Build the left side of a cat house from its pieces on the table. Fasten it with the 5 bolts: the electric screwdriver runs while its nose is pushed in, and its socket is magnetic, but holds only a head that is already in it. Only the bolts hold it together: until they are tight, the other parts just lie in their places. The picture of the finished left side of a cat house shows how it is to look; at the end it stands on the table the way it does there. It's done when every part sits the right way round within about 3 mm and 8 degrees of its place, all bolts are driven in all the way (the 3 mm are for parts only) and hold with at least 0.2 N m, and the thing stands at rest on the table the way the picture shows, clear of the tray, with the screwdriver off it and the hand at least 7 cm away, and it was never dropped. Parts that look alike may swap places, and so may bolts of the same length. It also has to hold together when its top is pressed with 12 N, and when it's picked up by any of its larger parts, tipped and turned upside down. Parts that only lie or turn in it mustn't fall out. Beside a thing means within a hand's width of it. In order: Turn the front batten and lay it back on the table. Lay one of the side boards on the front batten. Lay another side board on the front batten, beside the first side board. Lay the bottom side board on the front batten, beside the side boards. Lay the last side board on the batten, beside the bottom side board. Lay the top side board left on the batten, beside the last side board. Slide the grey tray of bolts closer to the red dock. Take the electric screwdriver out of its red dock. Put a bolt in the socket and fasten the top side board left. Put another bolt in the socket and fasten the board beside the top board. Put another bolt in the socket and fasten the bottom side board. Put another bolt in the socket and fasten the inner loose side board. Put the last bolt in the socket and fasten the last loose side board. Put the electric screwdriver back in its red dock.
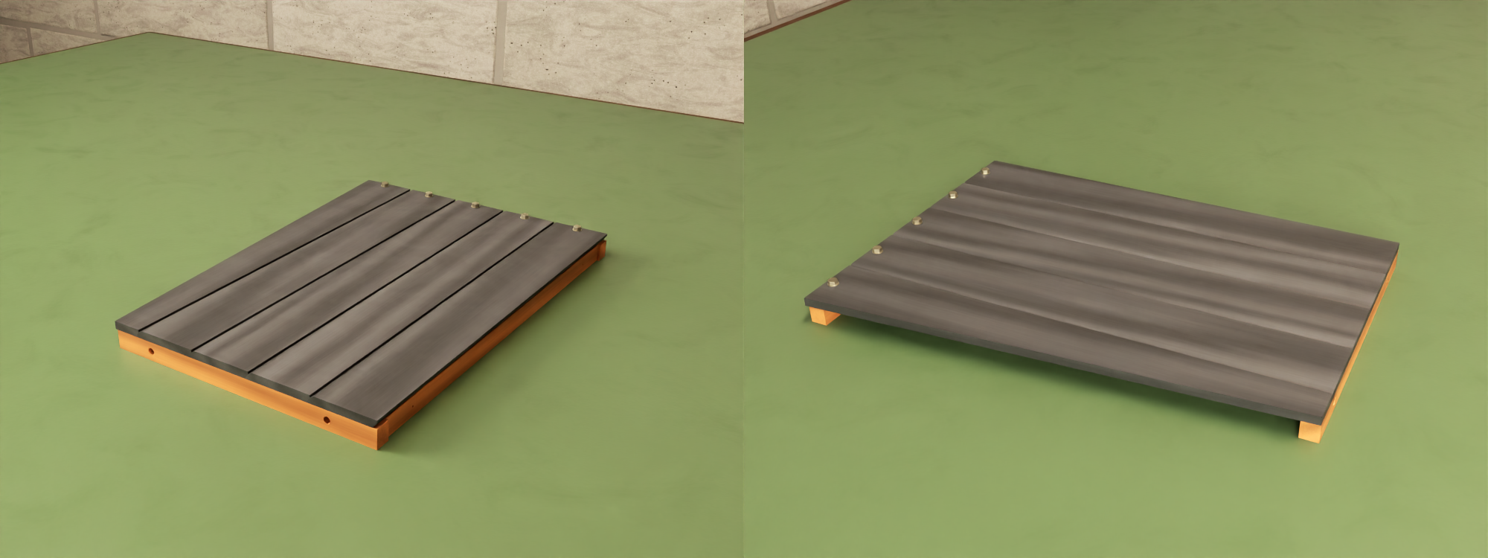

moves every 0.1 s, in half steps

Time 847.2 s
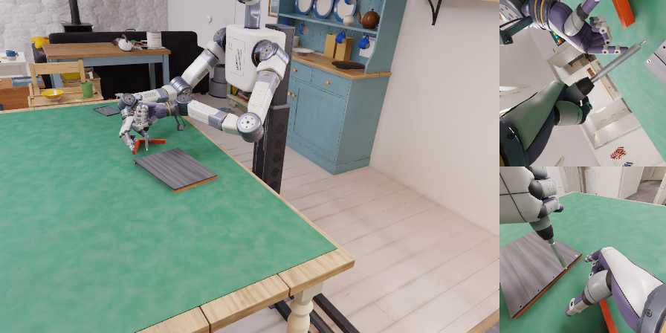C528 R386672615564573476460505409071t515488623i515604624m507544574r490540566l479539559e414634714 L392638588457515411590496456000t535436603i520462568m505463567r491467562l478468559e507631584

L496500490488512493500
L496498494493508495500
Li501492488
L500500500
hold
hold
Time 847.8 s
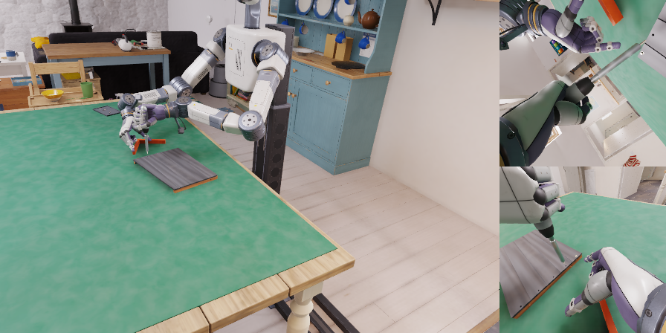C528 R386672615564573476460505409071t515488623i515604624m507544574r490540566l479539559e414634714 L391638586452511413587490451000t535436603i520462568m505463567r491467562l478468559e508629581

R500500500 Lr498492492
hold
hold
hold
Lr499491493
hold
hold
hold
hold
Li500492488
hold
Lr499491494
hold
Li501492488
hold
hold
hold
hold
hold
hold
hold
hold
Ll499491488
Lr499491493
Lm500492490
hold
hold
hold
hold
hold
hold
Li502492488
hold
hold
Li501492488
Ll500490488
hold
hold
hold
hold
hold
hold
hold
hold
hold
hold
hold
Li500492488
hold
hold
hold
Li501492488
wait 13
L500502500
L500508500
L500510500
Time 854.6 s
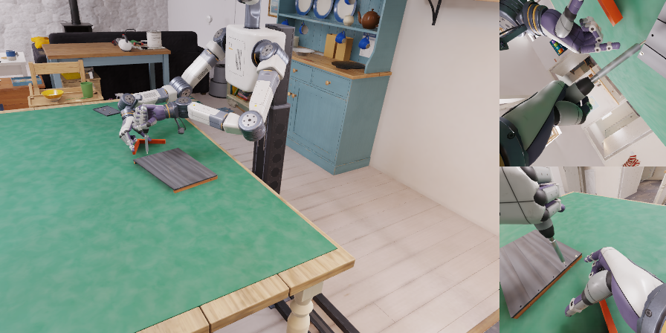C528 R386672615564573476460505409071t515488623i515604624m507544574r490540566l479539559e414634714 L391638586452511413587490451000t535436603i520462568m506463568r491467562l478468559e508629581

L502508501
L502504501
Li502492488
L500500500
L500500500
Li501492488l499491489
hold
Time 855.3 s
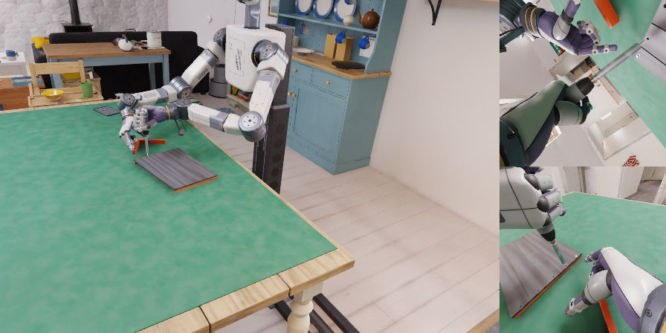C528 R386672615564573476460505409071t515488623i515604624m507544574r490540566l479539559e414634714 L391640586452511413587490451000t535436603i520462568m506463567r491467562l478468559e508630582

hold
hold
hold
hold
hold
hold
hold
hold
hold
hold
Ll500490488
hold
Li500492488
hold
hold
hold
hold
hold
Li501492488
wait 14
Li502492488m499492489
hold
hold
hold
hold
Li501492488
hold
hold
hold
Lm500492490
hold
hold
hold
hold
Li500492488
Ll499491489
hold
hold
hold
Lm500492489
hold
Li501492488
L500500500
L500502500
L499504502
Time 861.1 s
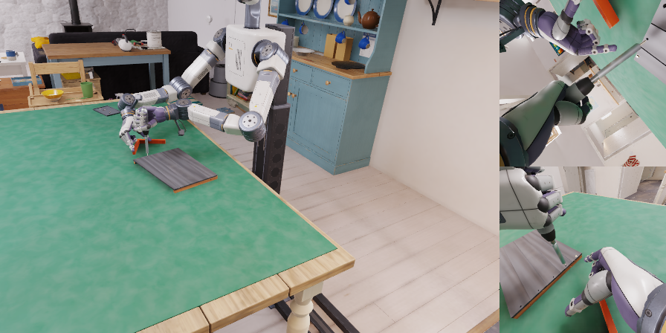C528 R386672615564573476460505409071t515488623i515604624m507544574r490540566l479539559e414634714 L391640586452511413587490451000t535436603i520462568m505463567r491467562l477468559e508630582

L499504502
L500502500
L500502500l500490488
L500502500
L500502500
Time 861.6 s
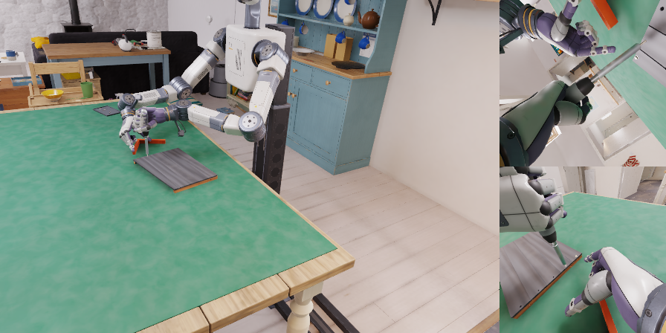C528 R386672615564573476460505409071t515488623i515604624m507544574r490540566l479539559e414634714 L391641586452511413587490451000t535436603i520462568m505463567r491467562l478468559e508630582

L500502500
hold
L502502501i502492488
hold
Lm501492490
L500498500
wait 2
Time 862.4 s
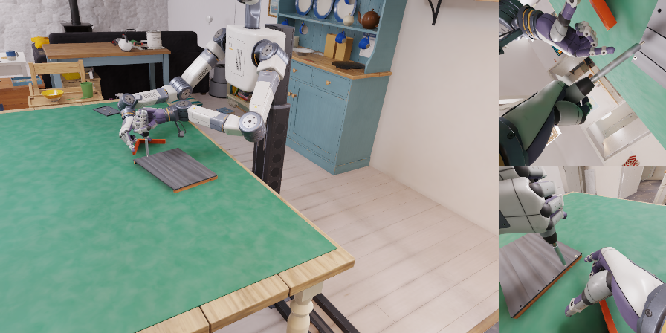C528 R386672615564573476460505409071t515488623i515604624m507544574r490540566l479539559e414634714 L391642586452511413587490451000t535436603i520462568m506463568r491467562l478468559e509631582

Li501492489m500492490
hold
hold
Lm499492490
hold
hold
Li500492488
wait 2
Lm500492489
L500502500l499491488
L500504500i501492488
L500506500
L500504500
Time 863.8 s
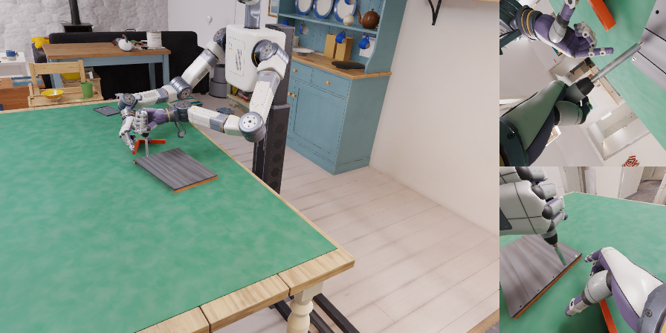C528 R386672615564573476460505409071t515488623i515604624m507544574r490540566l479539559e414634714 L391643586452511413587490451000t535436603i520462568m505463567r491467562l477468559e509631582

L500504500
L500504500
L500506500
L500508500
hold
L500510500l500490488
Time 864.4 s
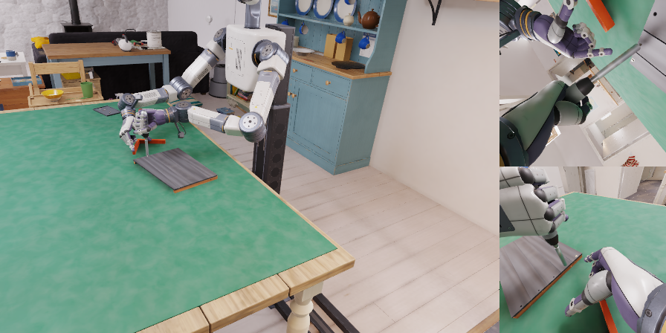C528 R386672615564573476460505409071t515488623i515604624m507544574r490540566l479539559e414634714 L391643586452512413587490451000t535436603i520462568m505463567r491467562l477468559e509631583

hold
hold
hold
L501508503
hold
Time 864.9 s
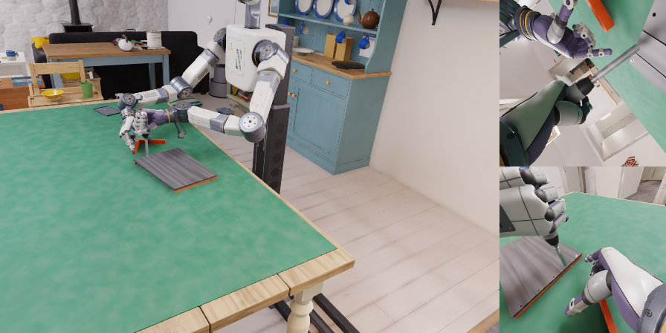C528 R386672615564573476460505409071t515488623i515604624m507544574r490540566l479539559e414634714 L391643586452512413586490451000t535436603i520462568m505463567r491467562l478468559e509631583

Li502492488
L501510503
hold
hold
Li501492488
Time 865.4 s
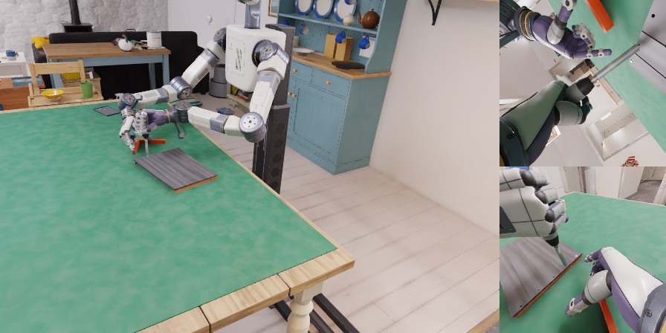C528 R386672615564573476460505409071t515488623i515604624m507544574r490540566l479539559e414634714 L391644586452512413587490451000t535436603i520462568m505463567r491467562l478468559e509631583

hold
L502510501
hold
hold
L501510503
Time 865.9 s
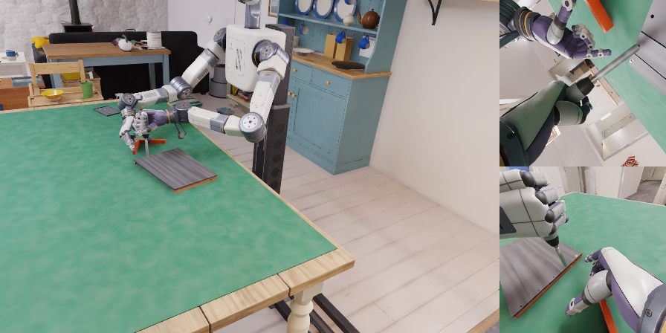C528 R386672615564573476460505409071t515488623i515604624m507544574r490540566l479539559e414634714 L391644586452512413587490451000t535436603i520462568m505463567r491467562l478468559e509631583

hold
L499510502
hold
L501510503
L502510501
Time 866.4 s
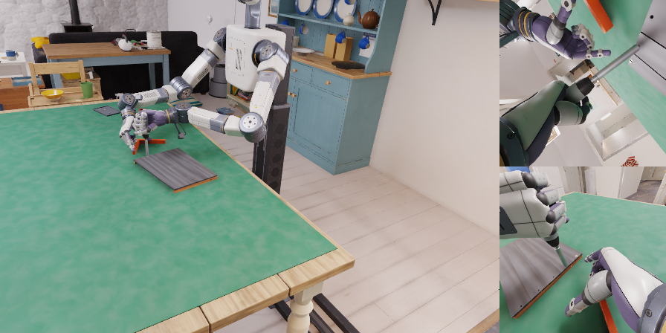C528 R386672615564573476460505409071t515488623i515604624m507544574r490540566l479539559e414634714 L391644586452512413586490451000t535436603i520462568m505463567r491467562l478468559e509631583

hold
hold
L501510503
hold
L499512502
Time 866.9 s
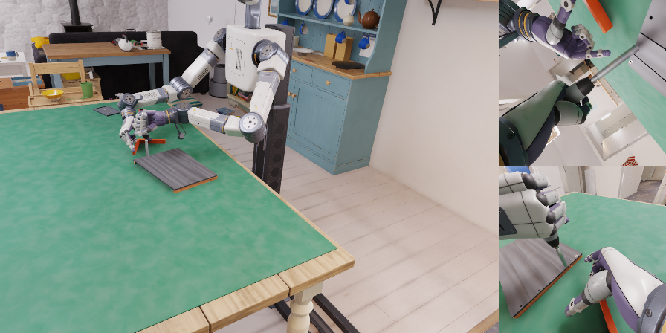C528 R386672615564573476460505409071t515488623i515604624m507544574r490540566l479539559e414634714 L391644586452512413587490451000t535436603i520462568m505463567r491467562l478468559e509632583

hold
Li500492488
L502510501
hold
L502512501
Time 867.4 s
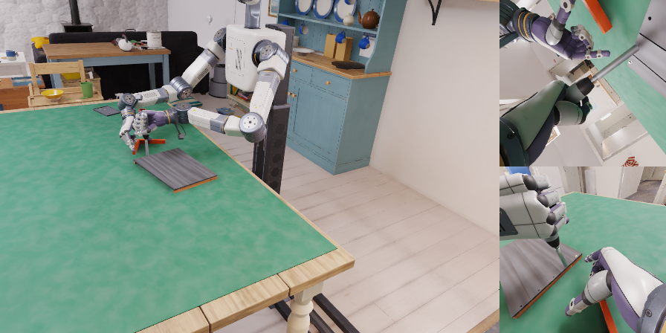C528 R386672615564573476460505409071t515488623i515604624m507544574r490540566l479539559e414634714 L391645586452512413586490451000t535436603i520462568m505463567r491467562l478468559e509632583

hold
hold
Li501492487
hold
L499510502498500499500
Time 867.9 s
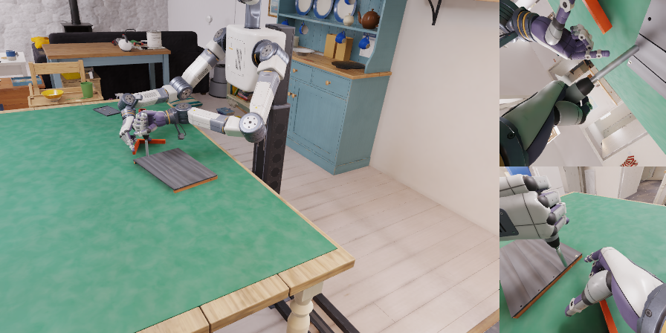C528 R386671615564573476460505409071t515488623i515604624m507544574r490540566l479539559e414634714 L391645586452512413587490451000t535436603i520462568m505463567r491467562l478468559e509632583

hold
hold
hold
Li502492488
hold
hold
hold
Li501492488m501491490
hold
hold
hold
Lm500492490
hold
hold
hold
Lm499492490
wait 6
Ll500490489
Lr499491494
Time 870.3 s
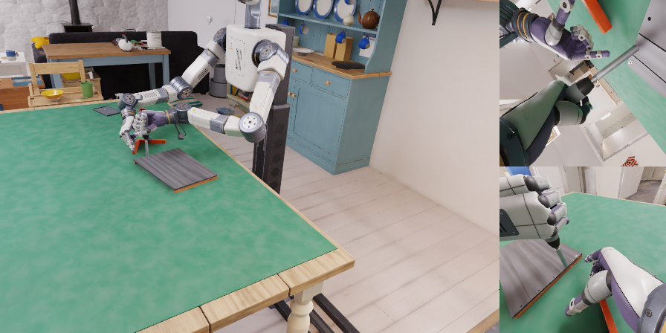C528 R386671615564573476460505409071t515488623i515604624m507544574r490540566l479539559e414634714 L390645586452512413587490451000t535436603i520462568m505463567r491467562l478468559e509632583

hold
Lm500492490
hold
Li500492488
R502502496
R508502486500498500500 L502506501
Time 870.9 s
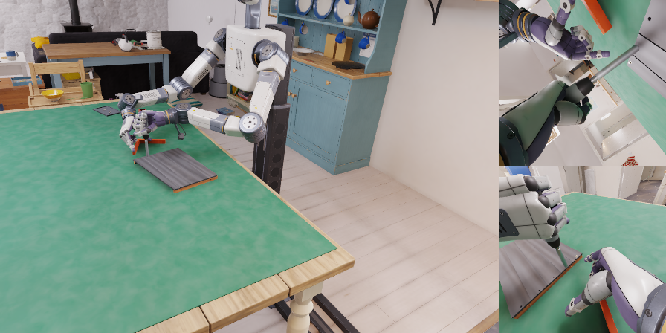C528 R387671615564573475460505409071t515488623i515604624m507544574r490540566l479539559e414634714 L390645586452512413587490451000t535436603i520462568m505463567r491467563l478468559e509632583

R518502473500496500500 L502504501l499491488
R527504457500494500500 L502502501i501492488
R534504447500492500500 L502502501
R537506444500490500500
R534508451500492500500
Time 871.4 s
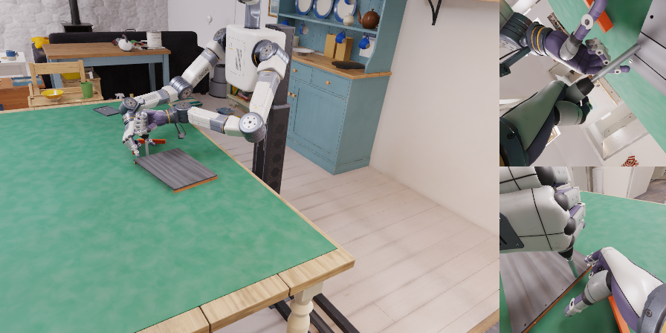C528 R395673603566573480466505406071t515488623i515604624m507544574r490540566l479539559e416631704 L391644586452512413587490451000t535436603i520462568m505463568r491467563l478468559e509632583

R523514466e503482468 Lm501492490
R513520484500498500500
R504522495 Lr499491493
R503520499e495494496
R500516500 Lm500492490
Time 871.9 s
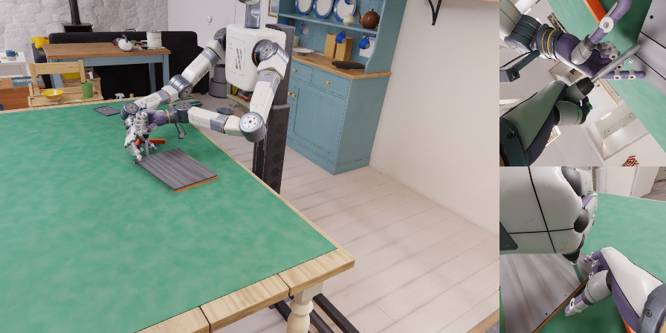C528 R397676600566573480467504406071t515488623i517604624m507544574r490540566l479539559e416628699 L391644586452511413587490451000t535436603i520462568m506463568r491467562l478468559e509631583

R499516502i498502499 Li502492488
R500516500
hold
Ri496503498 L498506499
hold
Ri495504498
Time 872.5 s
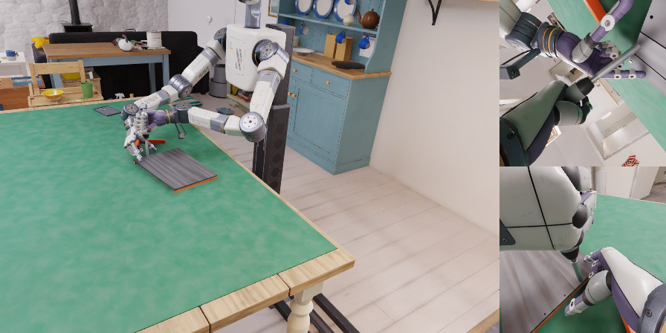C528 R397676600565573479467502406071t516488623i518603625m507544574r490540566l479539559e416628700 L391644587452511413587490451000t535436603i520462568m506463568r491467562l478468559e509631583

R502512501 Lm499492490l500490488
Ri494505498 Li501492488
Ri494503498
Ri493502498
R500514500505500498500i493501498 L500502500
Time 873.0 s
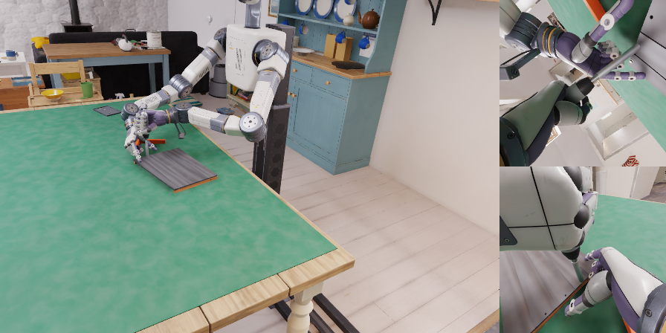C528 R397676600565573479467502405072t515488623i517607623m507544574r490540566l479539559e416628700 L391644587452511413587490451000t535436603i520462568m505463568r491467562l478468559e509631583

Ri492501499 L500496500
L498490499
Ri492501499 L499482497
Ri492500499 L499480497
Ri492500499 L499486497m500492489
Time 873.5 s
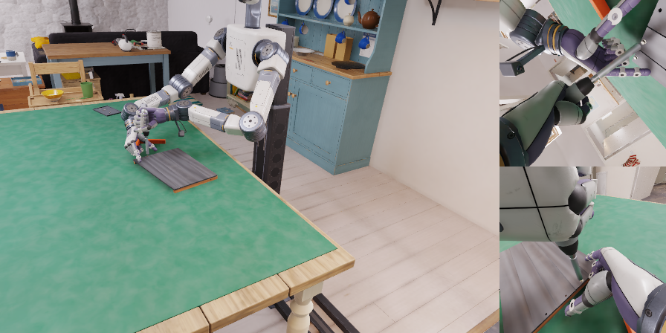C528 R397676600566572479468501405073t515488623i516607623m507544574r490540566l479539559e416628699 L391641587452511413587490451000t535436603i520462568m505463568r491467562l478468559e509631583

hold
hold
Ri493499499
Li500492488
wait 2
Ri493498499
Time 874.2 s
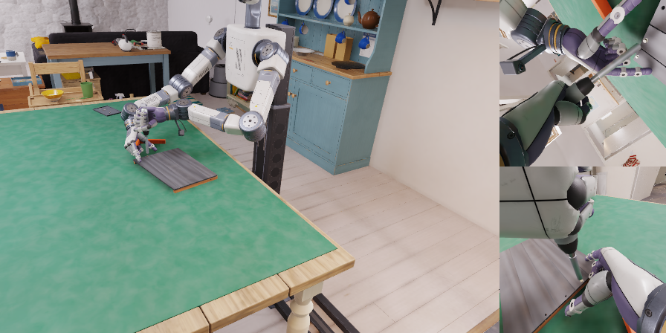C528 R397676600566572479468501405073t515488623i515607623m507544574r490540566l479539559e416628699 L391640587452511413587490451000t535436603i520462568m505463567r491467562l478468559e508630582

hold
Li501492488
Ri493497500
Ri493495500
Ri493493501 Ll499491488
Ri493492501 Lr499492493
